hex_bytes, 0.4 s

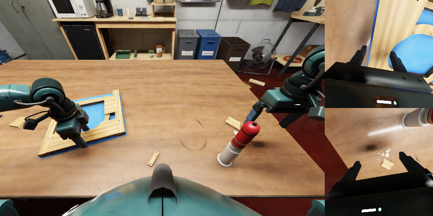R 340 311 249, -1 100 0, -100 -1 0, 110. L -297 397 256, -1 100 1, -34 -1 94, 68. Base. Head 0 44. Camera 424, 0 69 72, 100 0 0

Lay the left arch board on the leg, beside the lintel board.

80080080080080080000080080080080080080061D800800800800800
